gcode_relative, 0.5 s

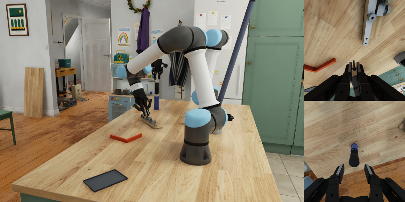R 494 -443 275, 1 0 -100, 35 94 0, 50. L 410 103 119, -45 23 -86, -74 -64 21, 10. Camera -58 1540 522, 28 -94 -21, -96 -29 1

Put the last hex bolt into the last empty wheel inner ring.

T2 G91 G1 X11.1 Y-83.0 Z-23.5 A7.4 B-1.9 C-8.1 S0.4
